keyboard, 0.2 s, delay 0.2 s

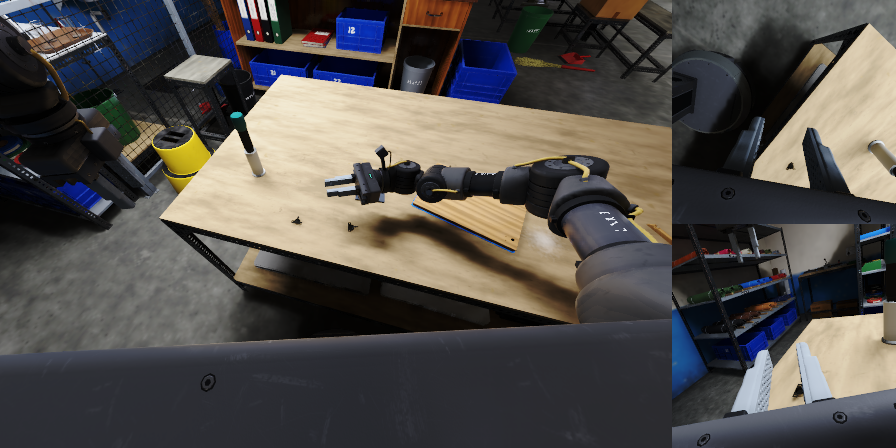R -15 444 402, -98 -1 -18, -18 1 98, 26. L -367 303 265, 0 100 0, -13 0 99, 40. Base. Camera 580, 0 84 54, 100 0 0

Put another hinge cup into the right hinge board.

R> d13 e1 L> d9 w10 e1 B 12 0 4.2
